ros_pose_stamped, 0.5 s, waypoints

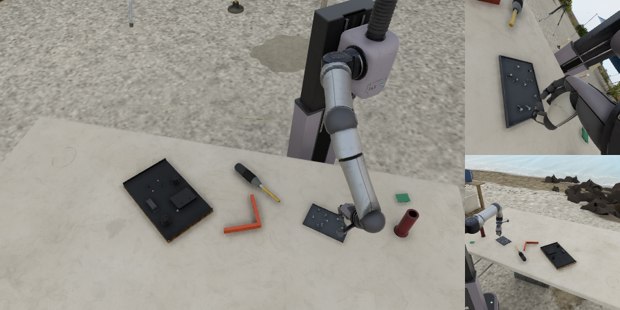R 426 -321 46, -1 1 -100, -95 31 1, 3, tips 14 28 90, 15 51 92, 5 36 62, -9 34 55. Base. Camera 824 -924 1125, -59 29 -76, 45 89 -1
pose: {position: {x: 0.4263, y: -0.3213, z: 0.0461}, orientation: {x: 0.587, y: -0.809, z: -0.005, w: 0.002}}
gripper: {position: 0.0027}
thumb: {thumb_x: 0.0142, thumb_y: 0.0283, thumb_z: 0.0901}
index: {index_x: 0.0151, index_y: 0.0507, index_z: 0.0915}
middle: {middle_x: 0.0051, middle_y: 0.0363, middle_z: 0.0623}
ring: {ring_x: -0.0086, ring_y: 0.0340, ring_z: 0.0551}
base: {forward: 0.0000, left: 0.0000, turn_left: 0.000}

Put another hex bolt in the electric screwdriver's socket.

pose: {position: {x: 0.4248, y: -0.3134, z: 0.0435}, orientation: {x: 0.596, y: -0.803, z: -0.017, w: 0.000}}
gripper: {position: 0.0029}
thumb: {thumb_x: 0.0143, thumb_y: 0.0288, thumb_z: 0.0894}
index: {index_x: 0.0150, index_y: 0.0507, index_z: 0.0915}
middle: {middle_x: 0.0050, middle_y: 0.0371, middle_z: 0.0628}
ring: {ring_x: -0.0086, ring_y: 0.0340, ring_z: 0.0552}
base: {forward: 0.0001, left: 0.0002, turn_left: 0.001}
